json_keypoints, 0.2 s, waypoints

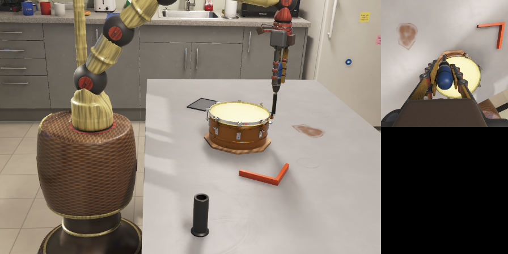R 723 -128 256, 0 -1 -100, -57 -82 1, 30. Base. Camera 264 -1623 694, 9 92 -39, 100 -8 3
{"arm": {"points": [722.9, -126.9, 376.4, 737.7, -107.9, 256.2, 709.1, -148.8, 256.6]}, "base": [0.0, 0.0, 0.000]}

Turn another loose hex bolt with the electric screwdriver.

{"arm": {"points": [723.3, -127.9, 370.5, 727.7, -120.5, 250.3, 715.9, -137.4, 250.6]}}
